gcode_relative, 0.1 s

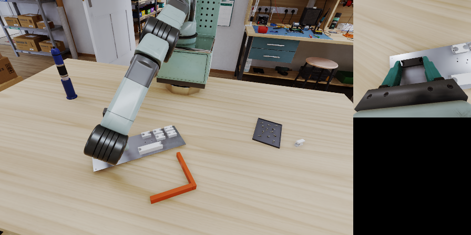R 528 -135 788, -56 -41 -71, -59 80 1, 55. Camera 897 161 1247, -77 -16 -61, -23 97 3

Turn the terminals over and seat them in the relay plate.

G91 G1 X0.0 Y0.0 Z0.0 A0.0 B0.0 C0.0 S69.1
